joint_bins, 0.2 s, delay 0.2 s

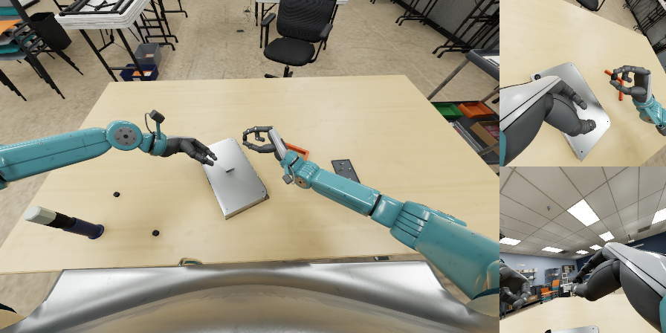R joints 36 29 -65 82 41 31 48, 511 -1 941, 25 95 -18, 73 -6 68, 6, tips 16 31 124, 16 60 125, 6 44 68. L joints 71 57 -89 107 101 -35 65, 433 108 933, -38 -83 -42, -81 7 59, 14, tips 15 -26 125, 16 -67 125, 6 -43 74. Torso joints 327. Base. Head -1 58. Camera 131 -2 1369, 53 -1 -85, -2 -100 0

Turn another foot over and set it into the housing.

134 130 131 139 130 89 123 0 128 128 128 128 128 128 128 128 128 126 142 121 147 83 125 143 40 128 128 128 128 128 128 128 128 128 128 128 128 128 128 128
